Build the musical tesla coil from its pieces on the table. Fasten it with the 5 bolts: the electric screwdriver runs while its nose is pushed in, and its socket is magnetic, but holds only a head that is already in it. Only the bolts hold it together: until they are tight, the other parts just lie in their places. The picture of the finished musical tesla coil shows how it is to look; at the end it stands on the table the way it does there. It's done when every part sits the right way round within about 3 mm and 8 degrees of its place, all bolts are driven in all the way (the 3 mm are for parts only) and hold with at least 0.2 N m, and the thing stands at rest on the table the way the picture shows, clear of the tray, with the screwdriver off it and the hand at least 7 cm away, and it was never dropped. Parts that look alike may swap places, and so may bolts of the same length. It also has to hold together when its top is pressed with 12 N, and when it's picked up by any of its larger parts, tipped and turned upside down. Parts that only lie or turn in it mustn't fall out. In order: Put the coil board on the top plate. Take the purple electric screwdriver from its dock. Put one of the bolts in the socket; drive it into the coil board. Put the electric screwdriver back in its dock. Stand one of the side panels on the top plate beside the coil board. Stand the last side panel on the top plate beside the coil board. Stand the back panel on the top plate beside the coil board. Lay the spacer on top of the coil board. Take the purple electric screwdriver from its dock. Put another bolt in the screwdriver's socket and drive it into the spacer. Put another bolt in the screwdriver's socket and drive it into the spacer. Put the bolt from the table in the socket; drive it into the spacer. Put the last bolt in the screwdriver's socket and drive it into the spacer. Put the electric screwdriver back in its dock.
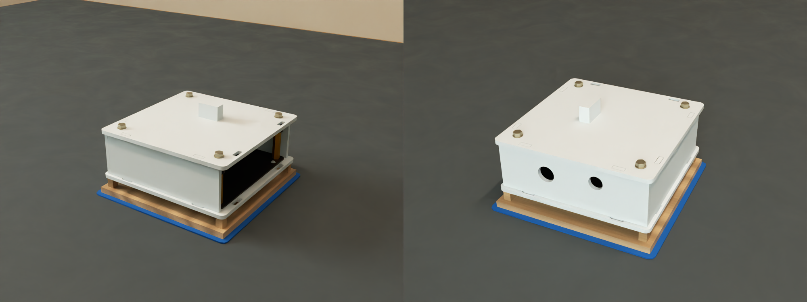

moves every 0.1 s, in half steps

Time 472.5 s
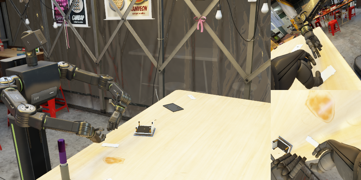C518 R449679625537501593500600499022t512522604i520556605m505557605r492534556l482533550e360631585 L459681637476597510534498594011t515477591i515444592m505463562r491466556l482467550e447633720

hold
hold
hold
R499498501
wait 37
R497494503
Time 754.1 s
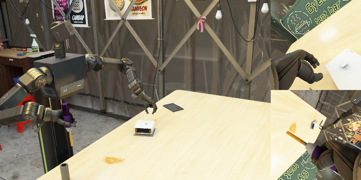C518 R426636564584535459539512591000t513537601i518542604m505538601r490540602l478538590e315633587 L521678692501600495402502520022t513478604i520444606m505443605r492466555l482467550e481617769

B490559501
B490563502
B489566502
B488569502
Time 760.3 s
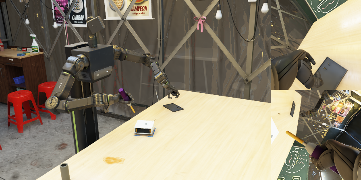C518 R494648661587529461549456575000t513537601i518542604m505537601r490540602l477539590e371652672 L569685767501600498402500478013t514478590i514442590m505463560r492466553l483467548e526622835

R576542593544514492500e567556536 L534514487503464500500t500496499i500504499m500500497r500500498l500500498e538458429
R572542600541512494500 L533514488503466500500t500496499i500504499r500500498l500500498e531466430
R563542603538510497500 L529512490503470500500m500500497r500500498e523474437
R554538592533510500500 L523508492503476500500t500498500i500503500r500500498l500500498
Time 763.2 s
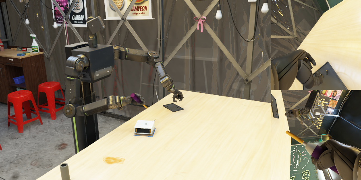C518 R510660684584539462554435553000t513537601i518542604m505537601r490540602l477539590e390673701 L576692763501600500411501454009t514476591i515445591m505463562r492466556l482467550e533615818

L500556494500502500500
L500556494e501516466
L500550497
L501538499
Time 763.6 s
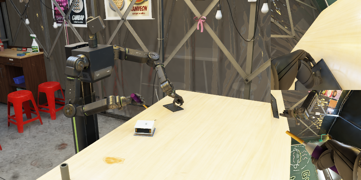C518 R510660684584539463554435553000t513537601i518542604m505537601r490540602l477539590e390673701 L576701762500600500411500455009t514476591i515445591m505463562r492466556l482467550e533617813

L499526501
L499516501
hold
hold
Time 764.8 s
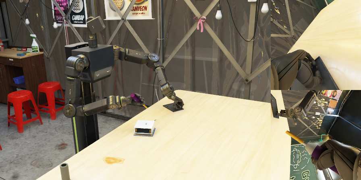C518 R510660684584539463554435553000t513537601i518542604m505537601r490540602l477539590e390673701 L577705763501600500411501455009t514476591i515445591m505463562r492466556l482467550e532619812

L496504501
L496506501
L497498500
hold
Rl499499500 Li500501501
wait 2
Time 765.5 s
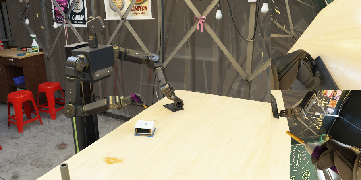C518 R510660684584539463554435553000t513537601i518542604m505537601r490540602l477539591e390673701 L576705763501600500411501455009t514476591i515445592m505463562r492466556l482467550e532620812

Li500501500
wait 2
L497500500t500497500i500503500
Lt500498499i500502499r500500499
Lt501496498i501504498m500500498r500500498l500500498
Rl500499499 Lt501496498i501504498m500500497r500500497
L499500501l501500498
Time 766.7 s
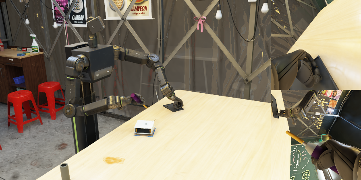C518 R510660684584539463554435553000t513537601i518542604m505537601r490540602l477538590e390673701 L576705762501600500411501455001t515471589i516451590m505464558r492467552l483467547e532620811

Rl499499500 L497498500i499497502
Rl499500500 Lt500502501m500499501r500500501
L499500501m500499500
Lt500502501i499498502
hold
Lt500501500i500499501
Lt500497499i500502499
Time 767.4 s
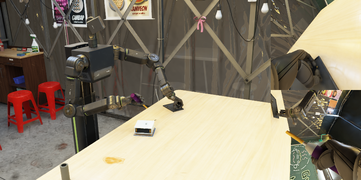C518 R510660684584539463554435553000t513537601i518542604m505537601r490540602l477539591e390673701 L576705762501600500411501455004t514473590i515449591m505463562r492466555l483467550e532620811

Lt501495498i501504498m500500497r500500498l500500498
hold
Lr500500497
Rl500499499 Lt500498500i500501500m500500497l500500498
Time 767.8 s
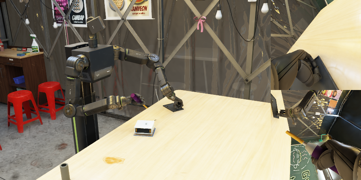C518 R510660684584539463554435553000t513537601i518542604m505537601r490540602l477539591e390673701 L576705762501600500411501455000t515468589i516453590m505463559r492466553l482467548e532620811

Lt499503502i499497502m500501503r500500502l500500502
Li499497502l500500501
Rl500499500 Li499497502m500501503l500500503
Lm500499502
Lt500502501i499498502
Rl499499500
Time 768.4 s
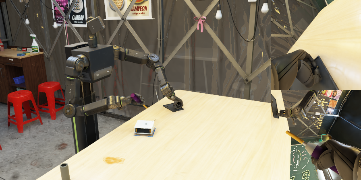C518 R510660684584539463554435553000t513537601i518542604m505537601r490540602l477538590e390673701 L576705762501600500411501455001t514471590i515451591m506463563r492466555l482467550e532620811

hold
Li500499501
Lt500497499i500502499m500500499l500500499
Lt501495498i501504498m500500497r500500498l500500498
hold
Lm500500497r500500497l501500498
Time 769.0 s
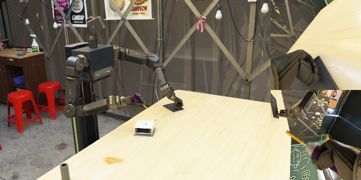C518 R510660684584539463554435553000t513537601i518542604m505537601r490540602l477539590e390673701 L576705762501600500411501455000t515467589i516454590m506463560r492466553l482467548e532620811

Lm500500497l501500498
Lt500498500i500501500r499500498
Lm500500497r499500498l500500498
Lt500499500
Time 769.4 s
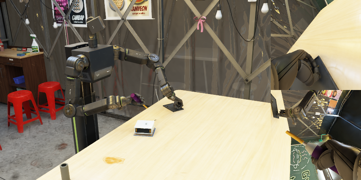C518 R510660684584539463554435553000t513537601i518542604m505537601r490540602l477539590e390673701 L576705762501600500411501455000t515466589i516454590m506463557r492467551l482467546e532620811

Li500501501r500499499l500499499
Lt499500500i500500501
Li500501500m500500501r500499501l500500501
Lt500498499i500502499r500499500l501500500
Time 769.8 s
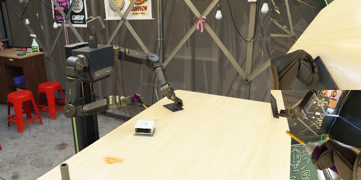C518 R510660684584539463554435553000t513537601i518542604m505537601r490540602l477539590e390673701 L576705762501600500411501455000t514467589i516455590m506463556r492466551l482466546e532620811

Lm500500499r500499499l500500499
L497502500t501497499
Lr500499498
Ll500499499
L499500501m500500499
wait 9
L499498501
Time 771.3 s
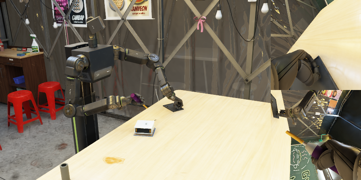C518 R510660684584539463554435553000t513537601i518542604m505537601r490540602l477539590e390673701 L576705762501600500411501455000t515466589i516454590m506463554r492464548l482465544e532620811

L499494501
L499486501
L500474500i500503499
L499470499
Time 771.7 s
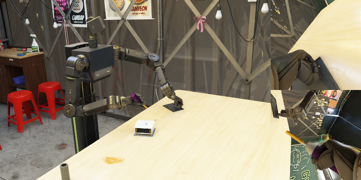C518 R510660684584539463554435553000t513537601i518542604m505537601r490540602l477539590e390673701 L577703763501600500411501455000t515466590i516455591m506463554r492464548l482465544e532619812

L497472500
L497480500t500497499
hold
hold
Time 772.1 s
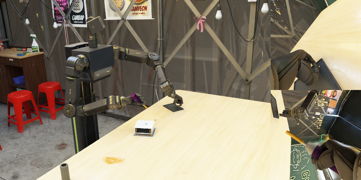C518 R510660684584539463554435553000t513537601i518542604m505537601r490540602l477539590e390673701 L576700762501600500411501455000t515466590i516455591m506463554r492464548l482465544e533618813

hold
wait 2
Li501504498
hold
hold
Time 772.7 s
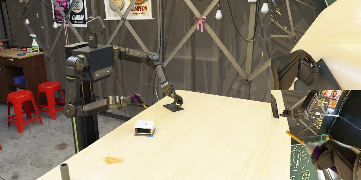C518 R510660684584539463554435553000t513537601i518542604m505537601r490540602l477539590e390673701 L577700762501600500411501455000t515466590i516455591m506463554r492464548l482465544e533617813

hold
hold
L497498500
L492498497497504500500
L485496490493508501500
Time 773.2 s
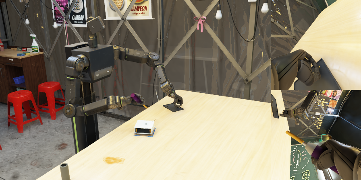C518 R510660684584539463554435553000t513537601i518542604m505537601r490540602l477539590e390673701 L576700762501600500411501455000t515466590i516455591m506463554r492464548l482465544e533617813

L471494481484514501500
L457490469479522501500
L446488460472528502500
L439486456469532502500e494492538
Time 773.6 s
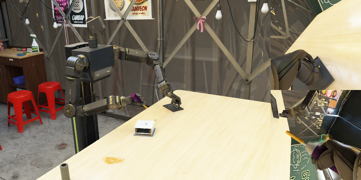C518 R510660684584539463554435553000t513537601i518542604m505537601r490540602l477539590e390673701 L572700759500600492407497463000t515466590i516455591m506463554r492464548l482465544e532617818

L438488454466534502500
L435488454465534503500
L435488454465534503500
L435488451465534503500
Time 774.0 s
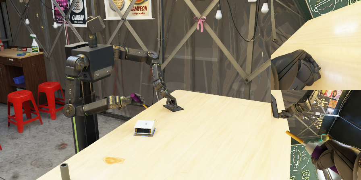C518 R510660684584539463554435553000t513537601i518542604m505537601r490540602l477539590e389672700 L561698750495596473402490484000t515466590i516455591m506463554r492464548l482465544e531617824

L437488450465536503500
L438490451465536503500e492508521
L441490451465536503500
L439488453466534502500
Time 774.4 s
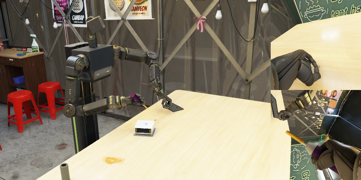C518 R510660684584539463554435553000t513537601i518542604m505537601r490540602l477539590e390673700 L552696742487589457401488505000t515466590i516455591m506463554r492464548l482465544e530618828

L439488453466534502500
L438488451465534503500
L438490451465536503500
L437490450465536503500
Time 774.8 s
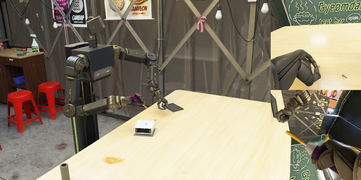C518 R510660684584539463554435553000t513537601i518542604m505537601r490540602l477539590e390673700 L542694733476580445404489526000t515466590i516455591m506463554r492464548l482465544e528621830

L437490450465536503500
L437492450465534503500e486542497
L439492450466534502500
L445494456469532502500
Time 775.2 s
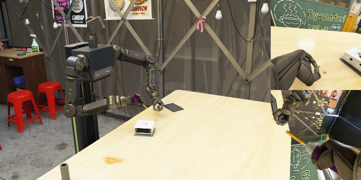C518 R510660684584539463554435553000t513537601i518542604m505537601r490540602l477539590e390673701 L532692725464569437411495545000t515466590i516455591m506463554r492464548l482465544e526627830

L456494465474526502500
L467496476480518502500
L479498487
Li500503499
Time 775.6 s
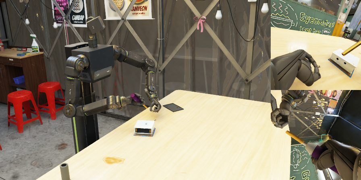C518 R510660684584539463554435553000t513537601i518542604m505537601r490540602l477539590e390673701 L526691720455561434417499556000t515466590i516455591m506463554r492464548l482465544e523633829

L494500497497502500500
hold
Lt501496498
hold
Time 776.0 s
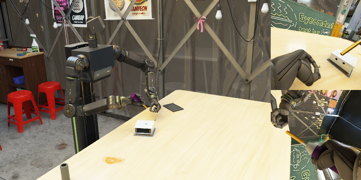C518 R510660684584539463554435553000t513537601i518542604m505537601r490540602l477539590e390673701 L525692720455560434417500556000t515466590i516456591m506463554r492464548l482465544e523634829

Ri498478487
hold
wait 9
R499498501
R500498506497496497500
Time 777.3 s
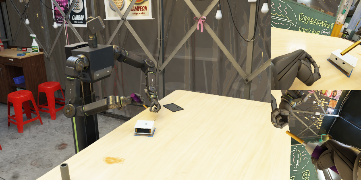C518 R510660684584539463554435553000t513537601i518542604m505537601r490540602l477539590e390673701 L525692720455560434417500556000t515466590i516456591m506463554r492464548l482465544e523634829

R504500510496494493500 L497498500501502501500
R512502522493488487500 L497496500503504503500
R516508526491484484500e506408311 L499496499504506504500
R513518523486482483500e527378289 L499496499504508507500
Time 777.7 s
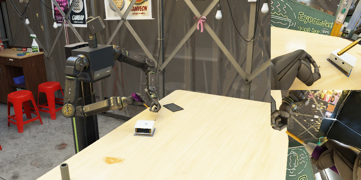C518 R512659688589532467546433558000t513537601i518542604m505537601r490540602l477539590e389668688 L525691720453560435418498558000t515466590i516456591m506463554r492464548l482465544e524633829

R509530516485482481500 L499496499505510509500
R507532516484478480500 L499496499507510510500i501503498
R510526526484474477500 L499496501507510510500
R516522532484472477500 L500496503507510510500
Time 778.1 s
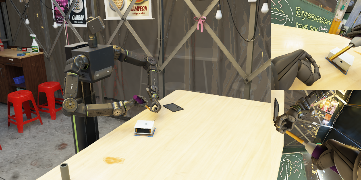C518 R515663691594519473532434568000t513537601i518542604m505537601r490540602l477539590e396653665 L525691719447559440422492562000t515466590i516456591m506463554r492464548l482465544e527628826

R519520532482474478500 L500496503507508507500
R516516526486478483500 L499498501505506506500
R511510520489484488500
R504504513493490493500 L497498500501504501500
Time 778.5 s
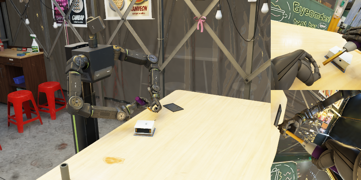C518 R518666695598506484517437576000t513537601i518542604m505538601r490540602l477539590e405650662 L525691720442559443424488564000t515466590i516456591m506463554r492464548l482465544e529624823

hold
hold
L499498501
hold
hold
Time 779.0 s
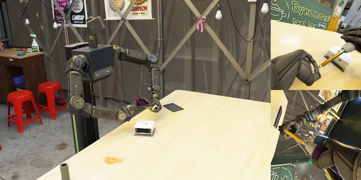C518 R518666696599504486514438577000t513537601i518542604m505538601r490540602l477539590e406649662 L525691720441559444425487565000t515466590i516456591m506463554r492464548l482465544e530623822

R499498501
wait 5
L497498500
L494496497
L493494496
L493494496
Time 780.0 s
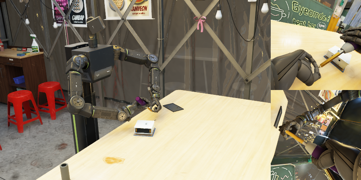C518 R518666696599504486514438577000t513537601i518542604m505538601r490540602l477539590e406649662 L524690719441559444425487565000t515466590i516456591m506463554r492464548l482465544e530623822

L494494497
L494494497
hold
L496496498
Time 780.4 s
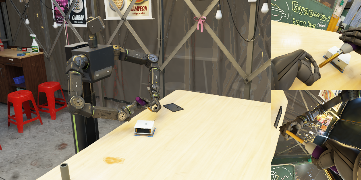C518 R518666696599504486514438577000t513537601i518542604m505538601r490540602l477539590e406649662 L524690719442559444425487565000t515466590i516455591m506463554r492464548l482465544e530623822

L496496498
hold
hold
hold
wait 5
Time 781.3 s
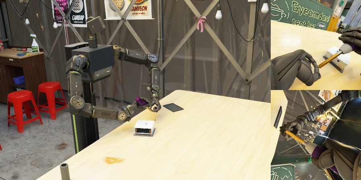C518 R518666696599505486514438577000t513537601i518542604m505538601r490540602l477539590e406649662 L524690718441559444425487565000t515466590i516455591m506463554r492464548l482465544e530622822

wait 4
R497496497
R496494496
R493490493
R489486488 Lt500497498
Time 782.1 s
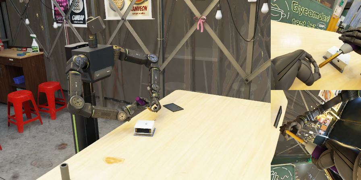C518 R518666695599505486514438577000t513537601i518542604m505538601r490540602l477539590e406649661 L523690718441559444425487565000t516466590i516455591m506463554r492464548l482465544e530622822

R486480483
R484476480
R485478481 Lt500497499
R488480487
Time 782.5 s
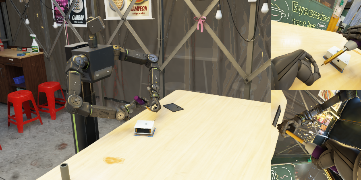C518 R516663692599505486514438577000t513537601i518542604m505538601r490540602l477539590e403647659 L524690718441559444425487565000t515465590i517457590m506463554r492464548l482465544e530622822

R499498501
hold
R503506509
hold
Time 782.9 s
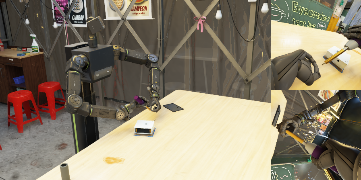C518 R516663692599504486514438577000t513537601i518542604m505538601r490540602l477539590e403647659 L524690718441559444425487565000t515465590i517456590m506463554r492464548l482465544e530622822

hold
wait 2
R497496500
R497496497
R496494496
